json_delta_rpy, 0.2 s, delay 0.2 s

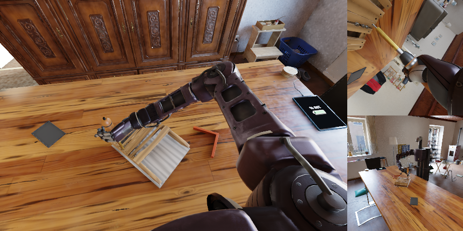R 498 84 201, 65 75 -11, -76 62 -19, 0, tips 16 59 94, 18 63 105, 4 35 101, -10 50 101, -21 75 92. Base. Head -24 53. Camera 119 -32 688, 55 -24 -80, -41 -91 0

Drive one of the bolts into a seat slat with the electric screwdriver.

{"arm": {"position": {"x": 0.1, "y": 0.3, "z": -1.1}}}
